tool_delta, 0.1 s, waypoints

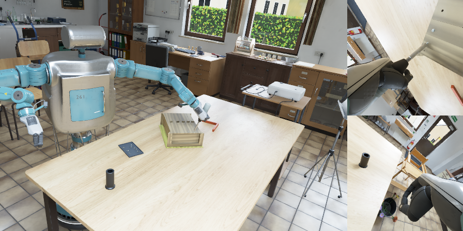R -520 623 953, 1 100 1, 61 0 -79, 0, tips 17 40 106, 19 50 107, 7 44 66. L 275 640 1475, 60 42 68, -45 -52 73, 0, tips 37 -65 102, 19 -34 73, 5 -34 72. Base. Camera 841, 4 40 91, 100 -10 0

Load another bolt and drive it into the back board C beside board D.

R500500500500500500500t501502499i500498499m500500500 L506518488501488483500t497493496i501491479m500492480 B500500500
